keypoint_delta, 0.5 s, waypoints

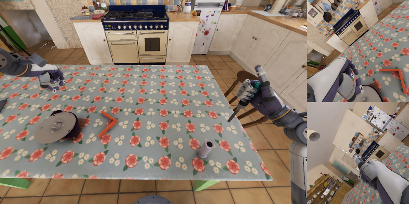R 280 252 313, -96 -14 24, 26 -13 96, 0, tips 67 94 80, 22 38 67, 5 36 64, -11 33 61, -27 33 63. L -390 320 379, -1 100 0, 0 0 -100, 4, tips 17 -33 106, 18 -61 108, 6 -43 74, -10 -40 66, -21 -39 59. Base. Camera 1371, 0 73 68, 100 0 0

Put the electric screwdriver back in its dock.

R404529457510501382491502383t497501500i500502496m500503495r499503496l499502498 L500500500500500495500500504t500499500i499500500m500500500r500500500l501500499 B500500500
